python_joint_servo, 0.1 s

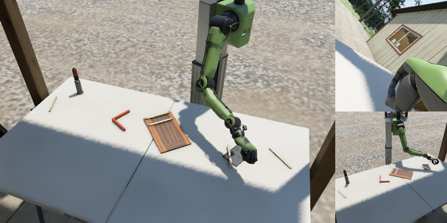R joints 10 35 68 -18 22, 590 -507 94, 41 -34 -84, 86 -15 48, 0, tips 18 39 106, 19 52 108, 6 43 69, -10 41 60. Torso joints 762. Base. Camera 983 -1394 1197, -57 51 -65, 67 74 -1
arm.servo_j([0.180, 0.602, 1.186, -0.316, 0.391])
arm.gripper.move(0.000)
arm.move_thumb(0.018, 0.039, 0.106)
arm.move_index(0.019, 0.052, 0.108)
arm.move_middle(0.006, 0.043, 0.069)
arm.move_ring(-0.010, 0.041, 0.060)
torso.move(0.762)
base.move(0.000, 0.000, 0.000)

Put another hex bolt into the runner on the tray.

arm.servo_j([0.191, 0.592, 1.178, -0.316, 0.379])
arm.move_thumb(0.018, 0.041, 0.106)
arm.move_index(0.020, 0.049, 0.106)
arm.move_ring(-0.010, 0.041, 0.061)
base.move(0.012, 0.000, 0.021)
